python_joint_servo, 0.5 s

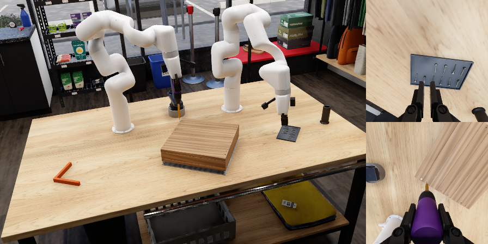R joints 38 -29 10 132 9 72 -43, 273 -49 308, 1 11 -99, 100 -4 1, 36. L joints -9 -4 -9 149 -9 28 -135, 438 460 93, 11 10 -99, -82 57 -3, 10. Camera 1753 -375 946, -85 20 -49, 26 96 -6
right.servo_j([0.666, -0.513, 0.173, 2.305, 0.156, 1.265, -0.747])
right.gripper.move(0.036)
left.servo_j([-0.157, -0.068, -0.162, 2.598, -0.154, 0.482, -2.357])
left.gripper.move(0.010)

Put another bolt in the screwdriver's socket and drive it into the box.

right.servo_j([0.667, -0.514, 0.173, 2.309, 0.158, 1.260, -0.747])
right.gripper.move(0.000)
left.servo_j([-0.199, 0.031, -0.178, 2.646, -0.351, 0.308, -2.249])
